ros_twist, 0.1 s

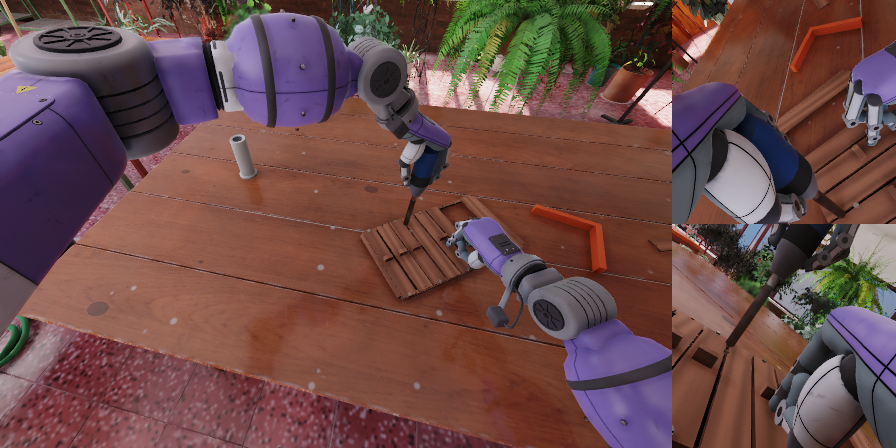R 550 -147 27, 48 27 -84, 73 42 54, 0, tips 21 44 81, 17 47 124, 7 44 74, -10 40 66. L 596 -48 144, -1 -2 -100, -50 86 -1, 25, tips 14 -26 124, 22 -69 125, 4 -64 124, -12 -64 122. Base. Head 13 50. Camera 181 17 476, 63 14 -77, 22 -97 0

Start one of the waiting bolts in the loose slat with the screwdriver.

right_twist: {linear: {x: 0.000, y: 0.000, z: 0.000}, angular: {x: 0.00, y: 0.00, z: 0.00}}
right_gripper: {position: 0.000}
right_thumb: {thumb_x: 0.000, thumb_y: 0.000, thumb_z: 0.000}
right_index: {index_x: 0.000, index_y: 0.000, index_z: 0.000}
right_middle: {middle_x: 0.000, middle_y: 0.000, middle_z: 0.000}
right_ring: {ring_x: 0.000, ring_y: 0.000, ring_z: 0.000}
left_twist: {linear: {x: 0.001, y: 0.003, z: -0.018}, angular: {x: 0.00, y: 0.00, z: 0.00}}
left_gripper: {position: 0.010}
left_thumb: {thumb_x: 0.000, thumb_y: 0.000, thumb_z: 0.000}
left_index: {index_x: 0.000, index_y: 0.000, index_z: 0.000}
left_middle: {middle_x: 0.000, middle_y: 0.000, middle_z: 0.000}
left_ring: {ring_x: 0.000, ring_y: 0.000, ring_z: 0.000}
cmd_vel: {linear: {x: 0.000, y: 0.000}, angular: {z: 0.00}}
head: {pan: 0.00, tilt: 0.00}
